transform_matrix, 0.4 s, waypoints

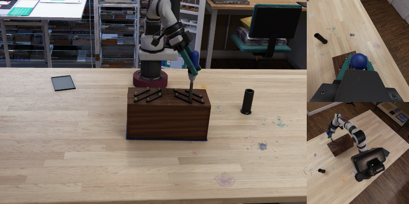R 483 112 288, 25 52 -82, 90 -43 0, 35. Camera 1669 -161 808, -87 9 -48, 8 100 4
matrix: 0.352 0.903 0.246 0.483 0.738 -0.430 0.521 0.112 0.576 -0.002 -0.818 0.288; gripper: 0.035

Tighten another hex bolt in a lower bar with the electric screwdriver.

matrix: 0.351 0.903 0.247 0.483 0.739 -0.430 0.519 0.112 0.575 0.001 -0.818 0.284; gripper: 0.025
